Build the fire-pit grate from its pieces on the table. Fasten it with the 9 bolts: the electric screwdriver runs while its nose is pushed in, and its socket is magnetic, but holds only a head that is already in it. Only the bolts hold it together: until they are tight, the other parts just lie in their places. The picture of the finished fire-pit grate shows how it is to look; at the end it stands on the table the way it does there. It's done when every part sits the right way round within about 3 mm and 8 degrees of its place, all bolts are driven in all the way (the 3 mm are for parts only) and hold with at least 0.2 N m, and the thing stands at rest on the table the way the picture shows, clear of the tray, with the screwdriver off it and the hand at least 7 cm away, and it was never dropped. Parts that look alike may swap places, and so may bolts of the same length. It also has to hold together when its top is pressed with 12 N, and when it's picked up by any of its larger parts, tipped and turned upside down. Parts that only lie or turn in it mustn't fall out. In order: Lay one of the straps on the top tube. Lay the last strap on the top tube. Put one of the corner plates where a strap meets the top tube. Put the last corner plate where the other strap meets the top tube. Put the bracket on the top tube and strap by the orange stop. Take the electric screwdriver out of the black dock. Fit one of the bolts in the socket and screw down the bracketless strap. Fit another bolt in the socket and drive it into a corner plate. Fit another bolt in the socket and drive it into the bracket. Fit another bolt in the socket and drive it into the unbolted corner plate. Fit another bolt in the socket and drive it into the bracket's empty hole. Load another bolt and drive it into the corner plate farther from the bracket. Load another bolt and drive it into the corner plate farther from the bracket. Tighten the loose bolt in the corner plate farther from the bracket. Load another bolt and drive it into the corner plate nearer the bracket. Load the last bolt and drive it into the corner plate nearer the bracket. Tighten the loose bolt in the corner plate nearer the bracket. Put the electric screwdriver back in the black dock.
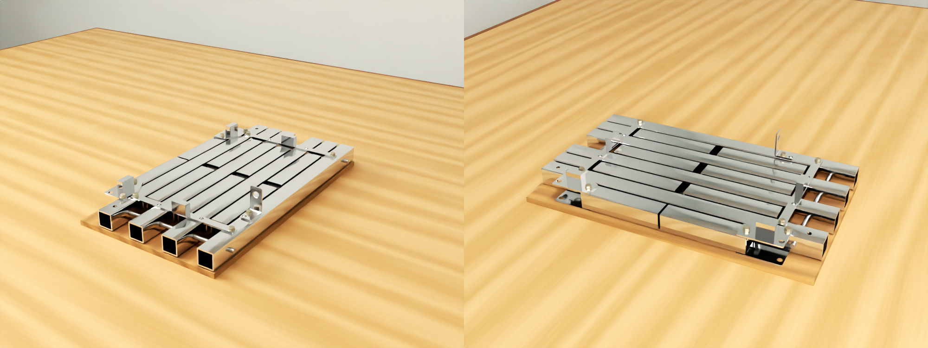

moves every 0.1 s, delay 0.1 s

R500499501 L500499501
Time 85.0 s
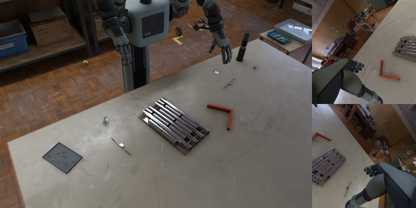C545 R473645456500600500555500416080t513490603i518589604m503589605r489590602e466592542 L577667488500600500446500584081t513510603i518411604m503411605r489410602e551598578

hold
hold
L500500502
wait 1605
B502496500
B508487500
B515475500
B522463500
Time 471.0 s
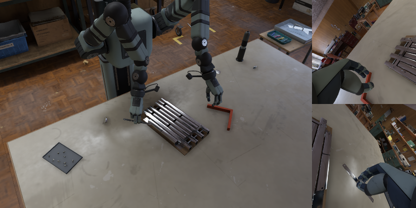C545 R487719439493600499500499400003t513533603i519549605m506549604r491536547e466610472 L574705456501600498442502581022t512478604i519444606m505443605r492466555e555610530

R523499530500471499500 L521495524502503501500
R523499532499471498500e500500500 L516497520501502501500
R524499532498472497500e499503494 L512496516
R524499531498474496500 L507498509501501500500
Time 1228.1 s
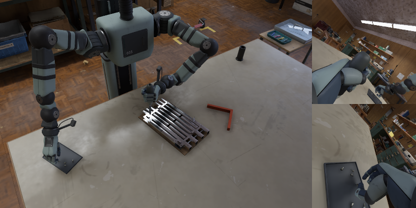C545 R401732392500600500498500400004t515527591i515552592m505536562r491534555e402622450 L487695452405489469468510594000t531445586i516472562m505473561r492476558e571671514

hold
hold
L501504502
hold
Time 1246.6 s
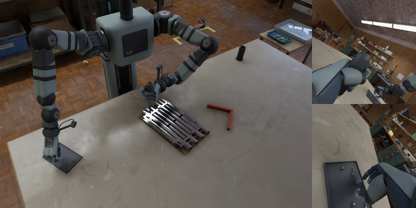C545 R401735392500600500495500400004t515527591i515552592m505536562r491534555e402624449 L487693452405489469468510594000t531445586i516472562m505473561r493476557e571668513

R499511500
R500508501
R500505501
hold
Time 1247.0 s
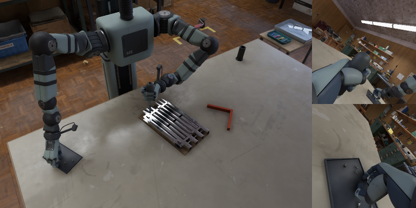C545 R401738392500600500494500400004t515527591i515551591m505536562r491534555e402627447 L487693452405489469468510594000t531446586i516472562m505473561r493476557e571668513

hold
Rt500501500i500500501
Rt500505500i500496501
R500500501500501500500
Ri501495500
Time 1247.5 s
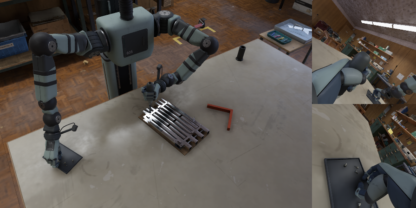C545 R401738392500600500493500400000t515530591i515550592m505536562r491534555e402627447 L487693452405489469468510594000t531445586i516472562m505473561r493476557e571668513

Rt500503499i501494499
Rt500503500i501494499 Lr499489485
Ri500495500
Rt500501499i500499499 Li501491482
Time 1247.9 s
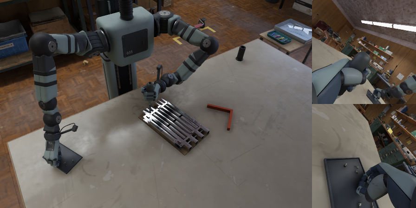C545 R401738392500600500493500400000t515533591i516544592m505536562r491534555e402627447 L487693452405489469468509594000t531446586i516472562m505473561r493476557e571668513

R500499502t500503498i500497498m500500498r500500498
Rm500500497
Rt500504498i501496498r500500497
Rm500500497
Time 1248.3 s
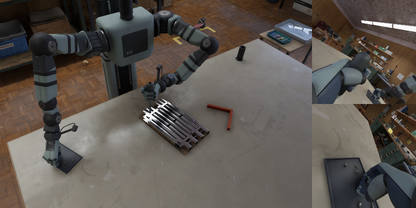C545 R401739392500600500493500400000t515533590i516544591m505536560r491534553e402627447 L487693452405489469468509594000t531445586i516472562m505473561r493476557e571668513

Rm500500497r500500498
R500498501r500500498
R500496501m500500497r500500498
R500494501r500500498
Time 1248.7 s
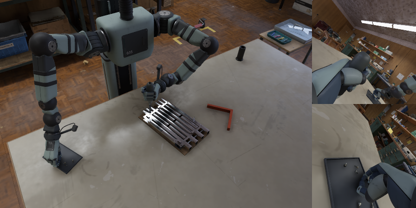C545 R401738392500600500493500400000t515533590i516544592m505536556r491534550e402627447 L487693452405489469468509594000t531445586i516472562m505473561r493476557e571668513

R501493501m500500498r500501498 Li502491482
R500493502m500501498
R500492502
Rr500501499
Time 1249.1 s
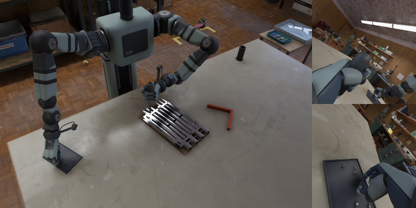C545 R401736392500600500493500400000t515533590i516544592m505537554r491535549e402625448 L487693452405489469468510594000t531445586i516472562m505473561r493476557e571668513

R500496501
Rr500501499
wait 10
Lr498489486
hold
hold
hold
hold
Lr499489485
hold
Lr500489485
hold
Rt501503498i501495497
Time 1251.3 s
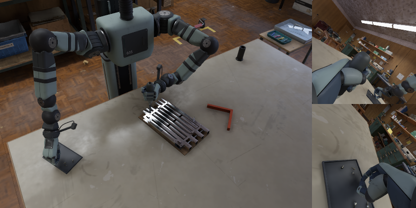C545 R401735392500600500493500400000t515533590i516544592m505537554r491536548e402624449 L487693452405489469468510594000t531445586i516472562m505473561r493476557e571668513

hold
hold
hold
R505496504501497501500i500496498 L500495497501500501500
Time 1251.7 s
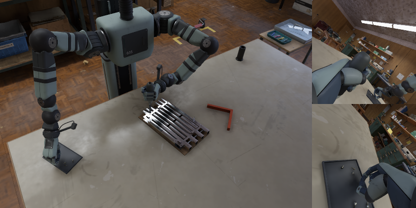C545 R401735392500600500493500400000t515533590i517544591m505537554r491536548e402624449 L487693452405489469468510594000t531445586i516472562m505473561r493476557e571668513

R512491509502492502500 L500488490503499502500
R521490515504485503500 L501488478507497505500
R528494520506479504500 L501497465513496510500
R530499522508474505500 L501506456518494514500i503491483
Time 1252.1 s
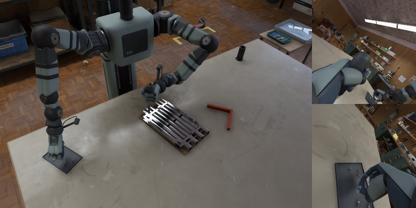C545 R410732398494600506517507402000t515533590i516543591m505537554r491536548e406620450 L487690440408483464465493593000t531445586i516472562m505473561r493476557e568664510

R529500521508471505500 L501511453522493516500
R527500520507470504500e509497500 L501515457524492517500
R525499519506470503500 L500519462524492518500t498491494
R524499518505470503500 L499523466524492518500
